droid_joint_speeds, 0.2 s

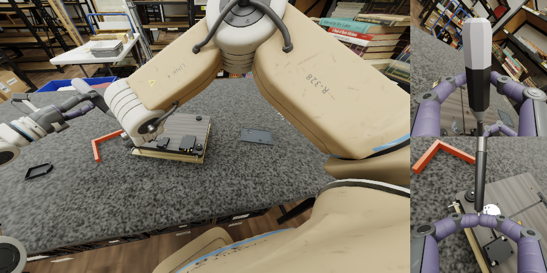R joints 123 -10 -122 93 -55 -21 -105, 534 0 887, 72 13 -68, 39 -89 24, 0, tips 0 -7 130, 0 6 131. L joints 55 3 11 69 -72 -18 162, 624 80 1010, 55 -83 -2, -56 -39 73, 25, tips 0 21 145, 0 -21 146. Torso joints 374. Base. Head -29 46. Camera 108 -38 1244, 61 -34 -72, -49 -87 0

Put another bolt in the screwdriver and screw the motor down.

[-0.10, 0.05, 0.10, -0.03, -0.10, -0.07, -0.08, 1.00, 0.000, 0.005, 0.000, 0.000, -0.005, -0.005, -0.01, 0.00, 0.00, -0.01, 0.01, 0.01, -0.02, 0.92, 0.000, 0.000, 0.000, 0.000, 0.000, 0.000, 0.007, 0.000, 0.000, 0.00, 0.00, 0.00]
